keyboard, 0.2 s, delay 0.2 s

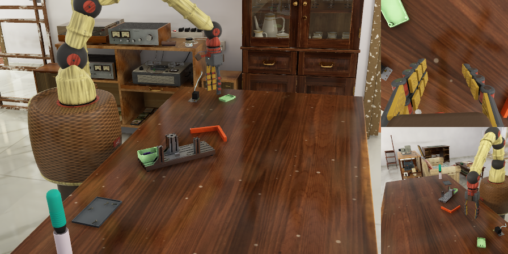R 88 694 2094, 1 100 1, 39 0 -92, 66. Base. Camera 809, -2 39 92, 100 4 0

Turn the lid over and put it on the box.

> d19 f8 w40 q6
